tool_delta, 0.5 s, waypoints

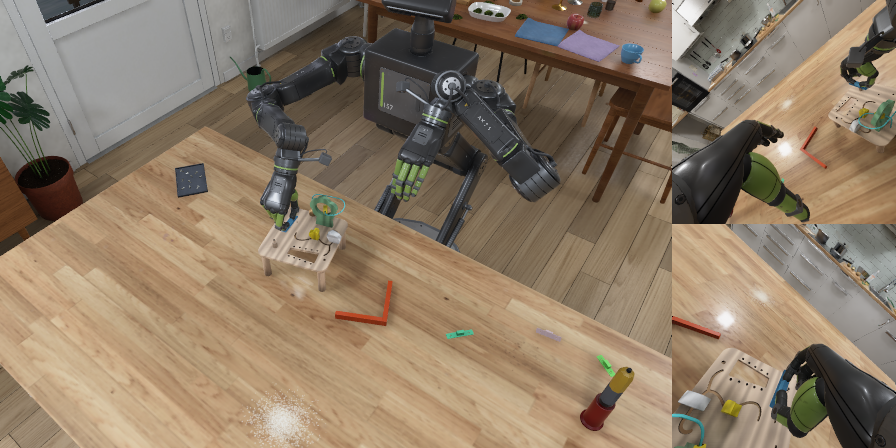R -138 956 943, 9 100 3, -43 6 -90, 6, tips 18 32 107, 18 60 108, 6 45 63, -10 43 56, -22 42 51. L 156 796 926, 0 100 0, 60 0 80, 96, tips 15 12 123, 21 -106 124, 4 -106 125, -13 -107 122, -28 -104 102. Base. Camera 1890, -1 71 70, 100 2 0

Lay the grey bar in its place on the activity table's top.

R540523550494492490494t500503499i501494497m500499501r500500500l500500500 L500500500500500500500 B500500500
